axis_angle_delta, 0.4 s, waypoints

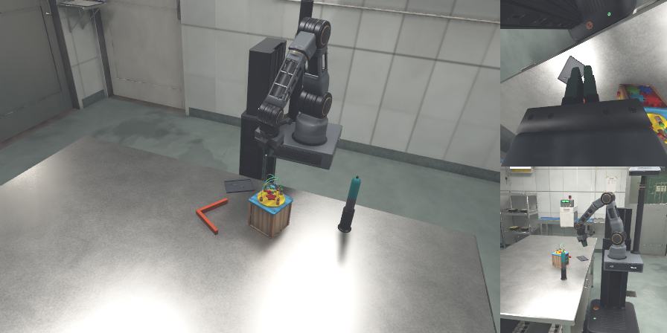R -45 -281 173, -5 30 -95, 96 -26 -13, 6. Base. Camera 269 -1441 872, -27 80 -54, 94 35 5

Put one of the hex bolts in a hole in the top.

position: 8.7 -7.2 2.7; rotation: -0.90 0.25 -0.36 26.5; gripper: 0.0
base: 0.0 0.0 0.0
